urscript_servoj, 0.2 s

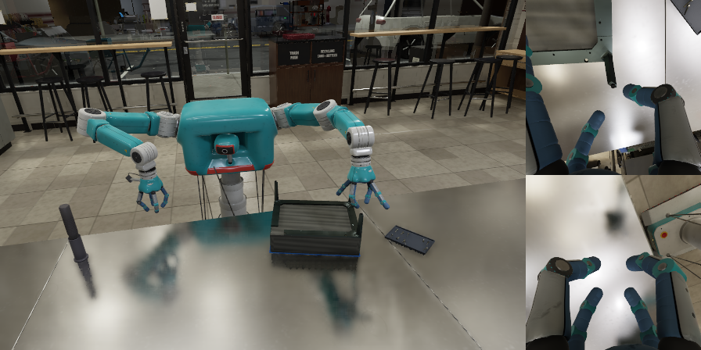R joints 98 77 -94 115 102 -75 -55, 430 -302 129, 0 0 -100, -34 94 0, 41, tips 0 -27 123, 28 0 123, 0 27 123, -27 0 123. L joints 104 47 -106 34 -62 78 124, 674 397 212, 21 4 -98, -49 87 -7, 34, tips 0 23 123, 96 0 108, 0 -24 123, -91 0 113. Torso joints 349. Base. Camera 1565 -39 793, -89 12 -45, 14 99 -3
servoj([1.7108, 1.3452, -1.6379, 1.9999, 1.7750, -1.3033, -0.9641]) # right
rq_move(171) # right
set_thumb([0.000, -0.027, 0.123]) # right
set_index([0.028, 0.000, 0.123]) # right
set_middle([0.000, 0.027, 0.123]) # right
set_ring([-0.027, 0.000, 0.123]) # right
servoj([1.8106, 0.8215, -1.8556, 0.5870, -1.0798, 1.3612, 2.1662]) # left
rq_move(187) # left
set_thumb([0.000, 0.023, 0.123]) # left
set_index([0.096, 0.000, 0.108]) # left
set_middle([0.000, -0.024, 0.123]) # left
set_ring([-0.091, 0.000, 0.113]) # left
set_torso([0.349])
set_base([0.000, 0.000, 0.0000])

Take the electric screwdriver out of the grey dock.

servoj([1.7108, 1.3465, -1.6375, 1.9987, 1.7759, -1.3042, -0.9667]) # right
rq_move(170) # right
set_thumb([0.000, -0.028, 0.123]) # right
set_index([0.027, 0.000, 0.123]) # right
set_middle([0.000, 0.028, 0.123]) # right
set_middle([0.000, -0.023, 0.123]) # left
set_ring([-0.094, 0.000, 0.111]) # left
set_base([0.000, 0.000, -0.0001])
